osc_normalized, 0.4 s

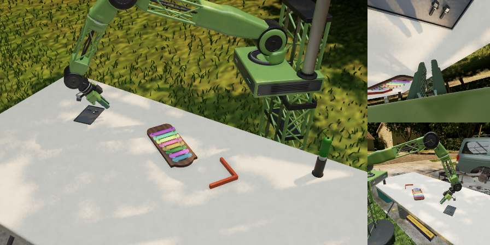R 829 -62 60, -58 -10 -81, 8 -99 6, 14. Base. Camera 732 1566 1123, -14 -80 -59, -99 17 1

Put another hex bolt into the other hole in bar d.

[0.238, -0.153, -0.003, 0.033, 0.108, -0.432, 0.73, 0.000, 0.000, 0.000]
